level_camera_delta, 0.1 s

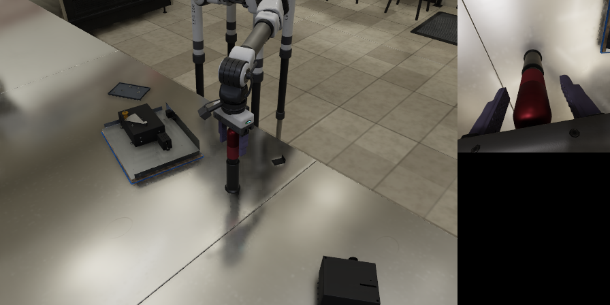R 10 683 851, -1 100 0, -66 -1 75, 70. Base. Camera 856, 0 64 77, 100 0 0

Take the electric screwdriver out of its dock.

R500501500 B500500500
